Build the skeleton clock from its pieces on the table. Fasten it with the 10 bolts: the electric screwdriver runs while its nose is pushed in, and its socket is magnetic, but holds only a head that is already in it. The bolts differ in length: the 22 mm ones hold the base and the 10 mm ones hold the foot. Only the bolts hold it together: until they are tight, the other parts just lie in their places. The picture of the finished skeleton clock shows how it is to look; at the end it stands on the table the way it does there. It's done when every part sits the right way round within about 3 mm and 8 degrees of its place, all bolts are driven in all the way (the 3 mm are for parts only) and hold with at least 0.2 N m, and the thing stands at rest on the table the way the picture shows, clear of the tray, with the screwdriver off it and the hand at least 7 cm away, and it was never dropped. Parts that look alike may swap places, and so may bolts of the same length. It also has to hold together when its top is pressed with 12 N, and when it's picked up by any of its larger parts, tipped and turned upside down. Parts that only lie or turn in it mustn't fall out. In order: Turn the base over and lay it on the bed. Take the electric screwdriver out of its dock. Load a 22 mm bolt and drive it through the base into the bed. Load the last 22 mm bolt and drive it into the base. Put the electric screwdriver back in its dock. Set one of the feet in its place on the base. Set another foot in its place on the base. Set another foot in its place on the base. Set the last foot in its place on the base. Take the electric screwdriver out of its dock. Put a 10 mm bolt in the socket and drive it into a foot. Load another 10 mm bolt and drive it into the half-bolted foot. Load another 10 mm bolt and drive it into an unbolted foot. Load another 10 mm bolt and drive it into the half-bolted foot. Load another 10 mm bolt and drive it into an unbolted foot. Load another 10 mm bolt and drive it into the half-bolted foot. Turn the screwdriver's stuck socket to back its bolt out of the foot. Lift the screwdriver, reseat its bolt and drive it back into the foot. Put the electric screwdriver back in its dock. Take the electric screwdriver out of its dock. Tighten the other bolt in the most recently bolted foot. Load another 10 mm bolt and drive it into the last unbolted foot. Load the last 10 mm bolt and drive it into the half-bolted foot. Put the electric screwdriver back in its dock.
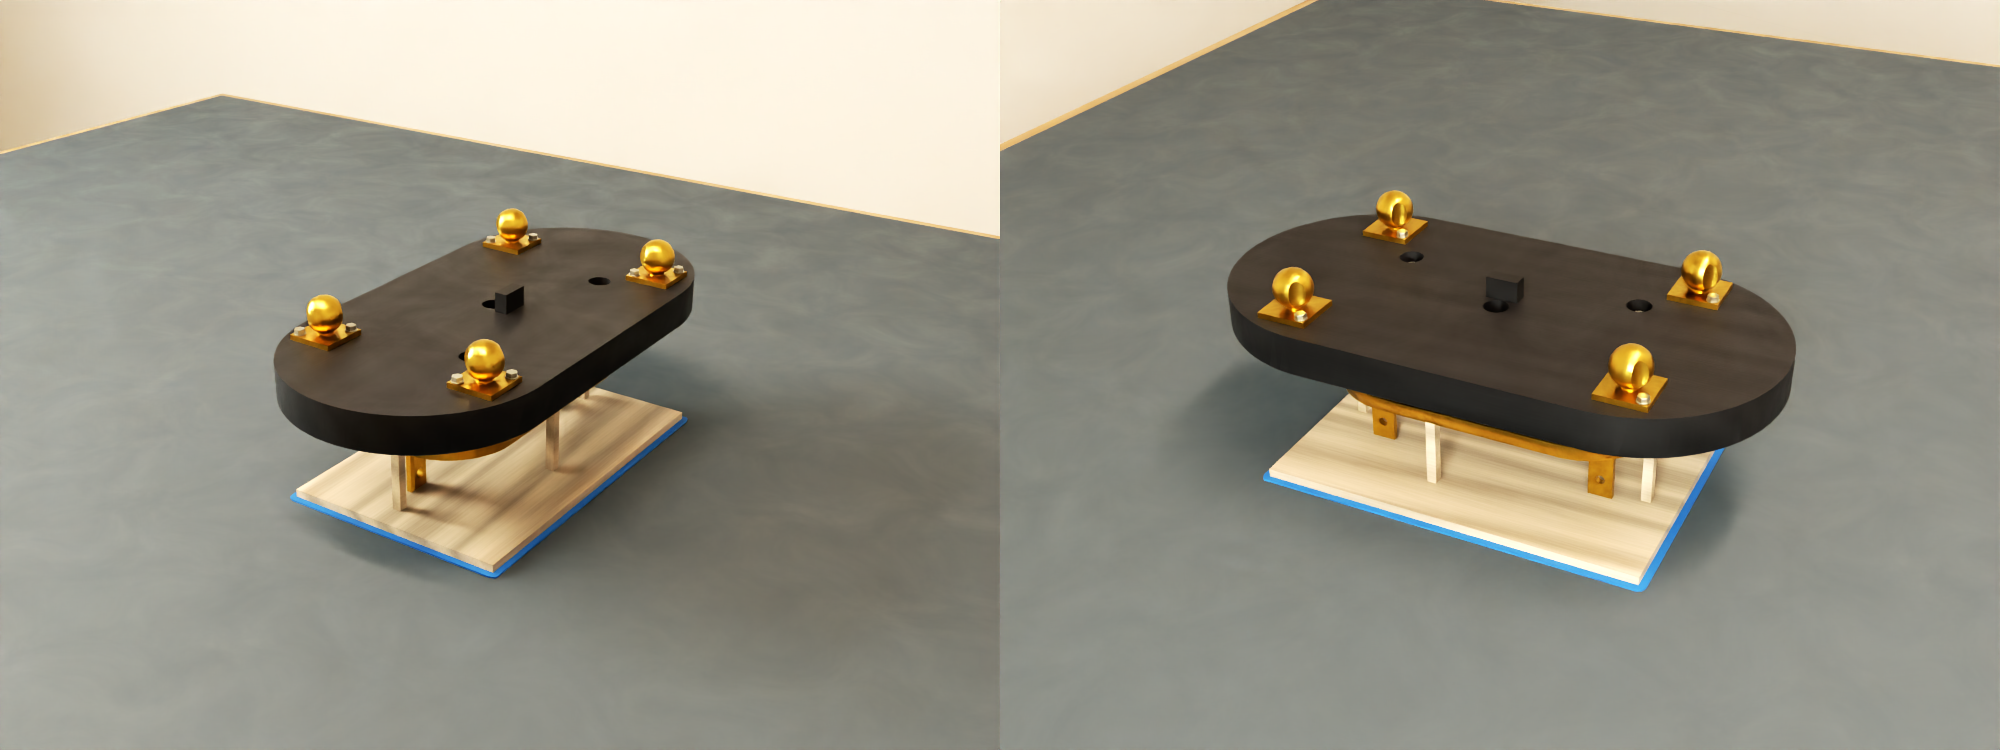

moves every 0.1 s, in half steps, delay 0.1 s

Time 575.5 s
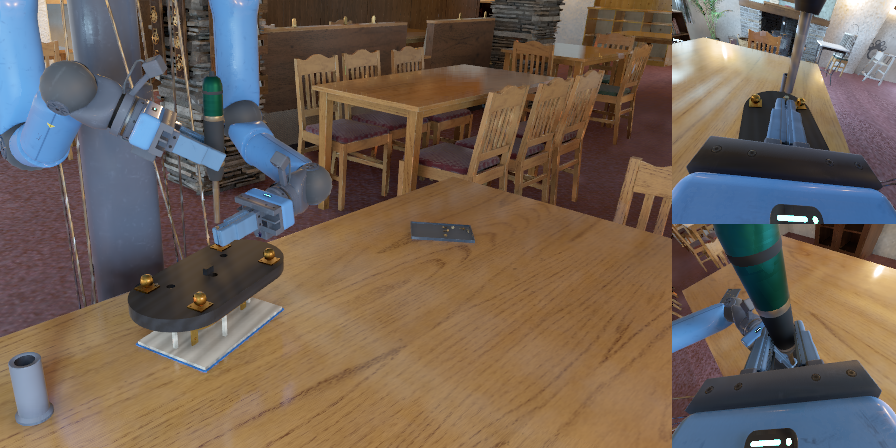C523 R459565479587546516517501402030e364574526 L456597479437515424423499564002e451574589

R498502502
R500502502
R500504502
R498504502
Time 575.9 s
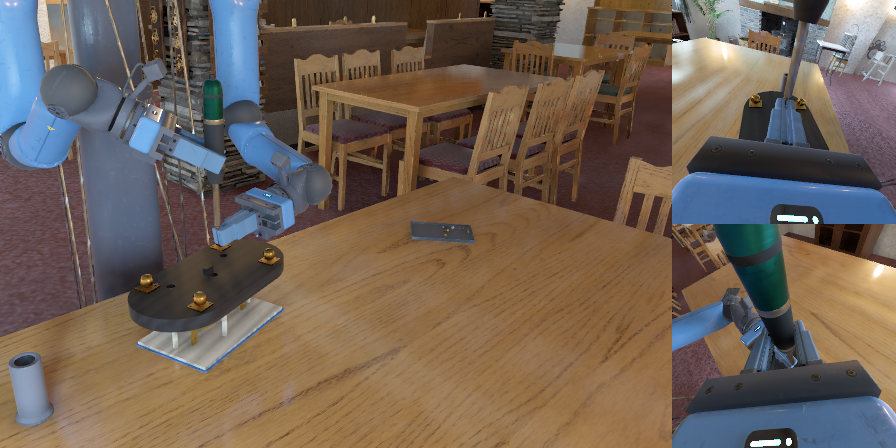C523 R459566479587546516517501402030e363574527 L456597479437515424423499564002e451574589

hold
R498502500
hold
hold
R500500500498500502500
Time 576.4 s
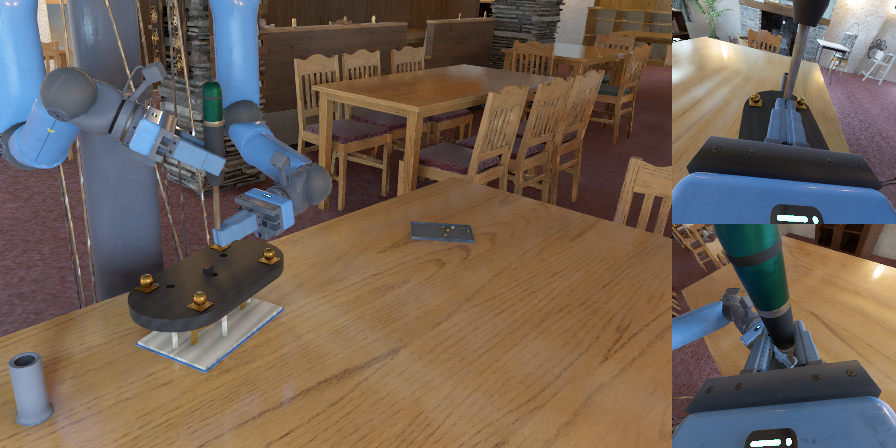C523 R459567480588546516517501402030e363574527 L456598479437515424423499564002e451574589

hold
hold
hold
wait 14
R498504500
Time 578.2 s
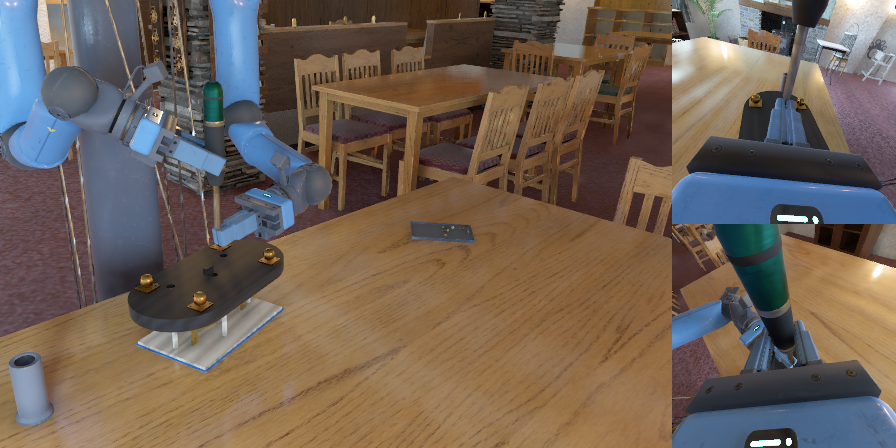C523 R459567479587546515517500402030e363574527 L456598479437515424423499564002e451574589

R498506500
R498508502
R498510502
R498510502
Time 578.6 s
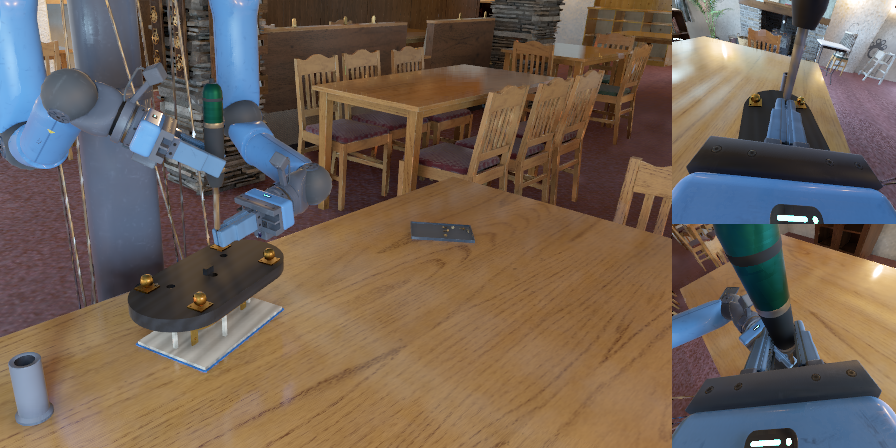C523 R459568480587546515517500402030e363574527 L456598479437515424423499564002e451574589

R500510502
hold
hold
hold
